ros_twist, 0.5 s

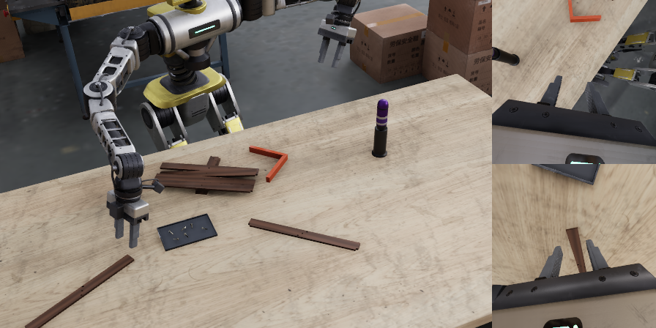R 540 -554 74, 4 -25 -97, 98 20 -2, 46. L 386 280 228, 6 -42 -90, -99 -14 0, 45. Base. Camera 1706 -931 1139, -68 44 -59, 59 81 -7

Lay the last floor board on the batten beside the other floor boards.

right_twist: {linear: {x: 0.001, y: -0.038, z: -0.086}, angular: {x: -0.09, y: -0.03, z: -0.03}}
right_gripper: {position: 0.046}
left_twist: {linear: {x: 0.000, y: 0.000, z: 0.000}, angular: {x: 0.00, y: 0.00, z: 0.00}}
left_gripper: {position: 0.045}
cmd_vel: {linear: {x: 0.000, y: 0.000}, angular: {z: 0.000}}
